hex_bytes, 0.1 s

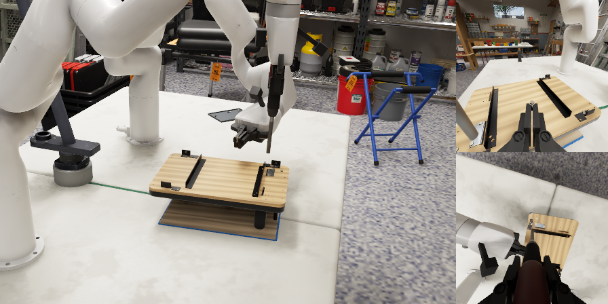R 127 292 1080, 0 100 1, 0 1 -100, 34. L 58 455 1115, -49 19 -85, -87 0 50, 2. Camera 610, 2 40 91, 100 -5 0

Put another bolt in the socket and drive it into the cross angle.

72682B7A180980E800FFF800800800800800800FEA
